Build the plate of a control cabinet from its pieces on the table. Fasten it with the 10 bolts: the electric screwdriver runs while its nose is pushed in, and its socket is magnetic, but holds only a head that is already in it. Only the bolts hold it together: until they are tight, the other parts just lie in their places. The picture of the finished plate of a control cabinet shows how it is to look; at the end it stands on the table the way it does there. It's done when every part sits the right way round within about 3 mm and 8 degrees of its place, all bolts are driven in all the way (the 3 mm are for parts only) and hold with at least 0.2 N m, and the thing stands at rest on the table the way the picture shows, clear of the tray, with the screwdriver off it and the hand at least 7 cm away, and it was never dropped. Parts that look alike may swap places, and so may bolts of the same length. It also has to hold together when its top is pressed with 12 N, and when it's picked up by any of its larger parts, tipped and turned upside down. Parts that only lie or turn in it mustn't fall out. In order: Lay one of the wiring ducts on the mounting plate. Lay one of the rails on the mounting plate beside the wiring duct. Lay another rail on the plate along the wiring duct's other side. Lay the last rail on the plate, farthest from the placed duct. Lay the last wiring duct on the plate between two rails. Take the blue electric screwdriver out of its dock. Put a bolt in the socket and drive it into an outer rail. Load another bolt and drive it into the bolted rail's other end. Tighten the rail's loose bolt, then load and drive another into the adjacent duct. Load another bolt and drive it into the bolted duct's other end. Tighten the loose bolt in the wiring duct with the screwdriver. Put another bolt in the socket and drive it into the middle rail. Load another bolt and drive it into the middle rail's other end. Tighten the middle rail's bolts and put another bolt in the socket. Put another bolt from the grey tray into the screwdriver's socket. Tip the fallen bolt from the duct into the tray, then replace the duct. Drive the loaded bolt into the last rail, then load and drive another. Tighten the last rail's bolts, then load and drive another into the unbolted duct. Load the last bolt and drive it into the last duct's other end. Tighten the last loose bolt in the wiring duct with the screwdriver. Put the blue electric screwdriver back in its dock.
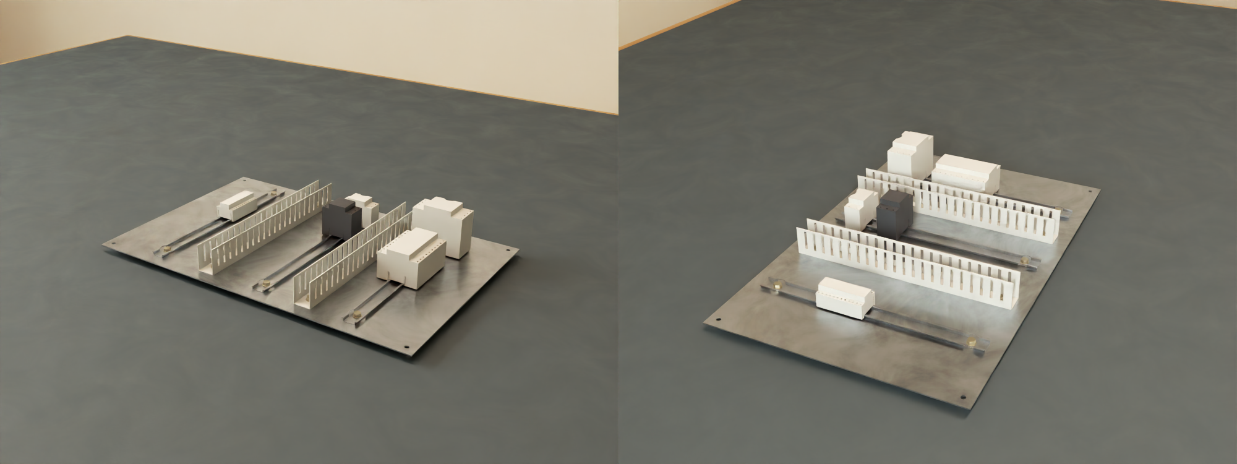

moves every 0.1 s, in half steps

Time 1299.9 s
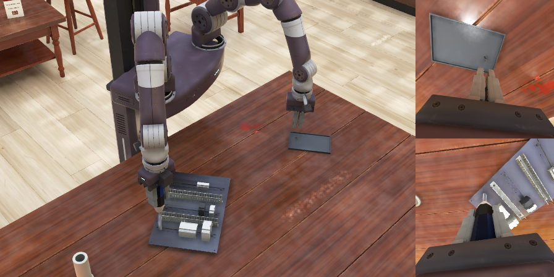C539 R467771510500600500567500574032e463662555 L582793623501600499401501511008e554676646

R499502502
R499500502 L499500502
R499496502
R499494502
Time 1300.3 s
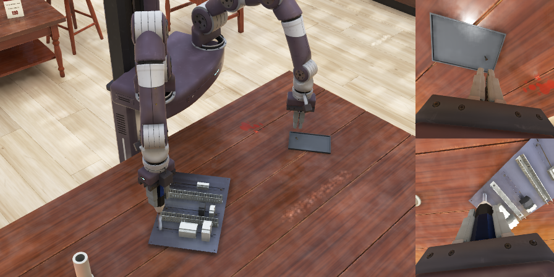C539 R467771510500600500567500574032e463661556 L582794623500600500401500511008e554676646

hold
hold
hold
hold
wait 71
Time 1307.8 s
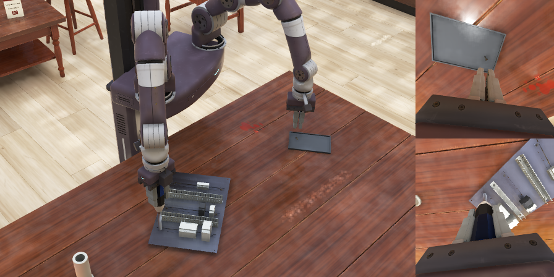C539 R467771510500600500568500574032e463661556 L582794623500600500401500511008e554676646

hold
hold
hold
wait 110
R499490502 L499498502500502500500
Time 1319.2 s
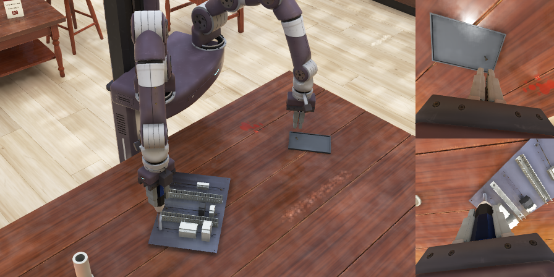C539 R467771510500600500568500574032e463661556 L582794623500600500401500511008e554676646

R499480502 L500498500498506499500
R499468502 L500500500498514499500
R500466504 L500500500498524499500
R500472504 L499500497500532500500
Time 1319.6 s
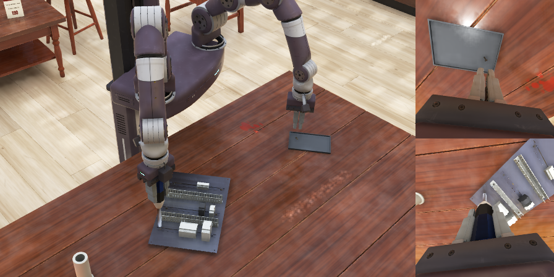C539 R467766510500600499568501574032e463659558 L582794623501600499402501521008e554676646

R499484502 L499498497500536500500
L499500497498538499500
L500500496498538499500
L499500497498538499500
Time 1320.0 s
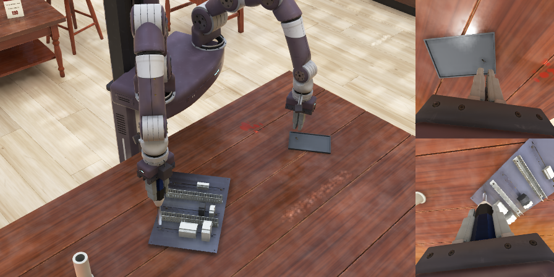C539 R467765510500600500568500574032e463658559 L582794622501600498412502547008e554677645

L501500498498540499500
L501500498498540499500
L499500497498538499500
L498498499499538497500
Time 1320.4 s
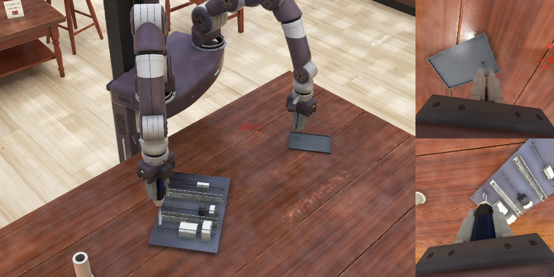C539 R467765510500600500568500574032e463658559 L582794621501600497429503570008e554677645

L498498499499538497500
L499498497498538499500
L500498496498538499500
L501500498501538498500
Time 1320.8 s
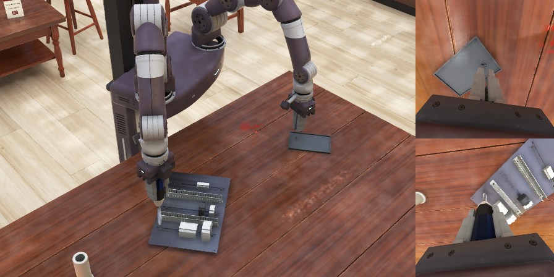C539 R467765510500600500568500574032e463658559 L582794620502600496451504587008e554677645

L501500498501538498500
L501500498499538497500
L501500498499538497500
L501498498499538497500
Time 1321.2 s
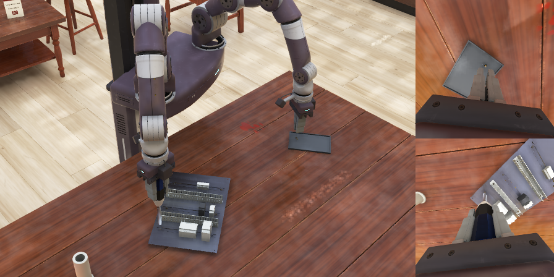C539 R467765510500600500568500574032e463658559 L583794619503600496478504597008e554678644

L501498498499540497500
L501500498499540497500
L499500497499538497500
L499500497499538497500
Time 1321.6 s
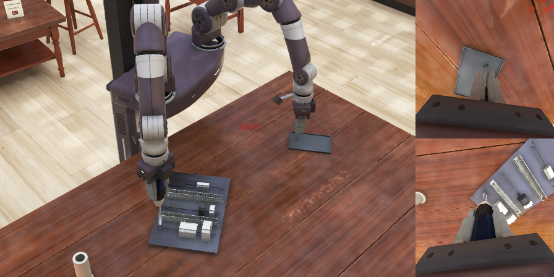C539 R467765510500600500568500574032e463658559 L583795618503600495507505600008e553678644

L501498498499538497500
L501498498501538498500
L501498498501538498500
L500500500499538497500
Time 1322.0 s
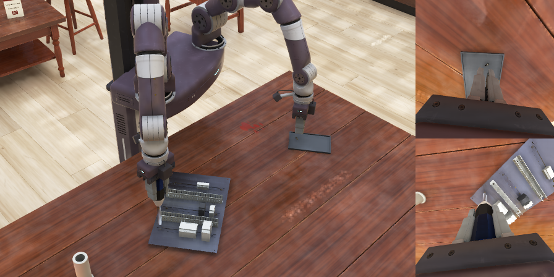C539 R467765510500600500568500574032e463658559 L583795617503600495531504595008e553678644

L501500498499538497500
L499500497499538497500
L499500497499538497500
L499498497500538496500
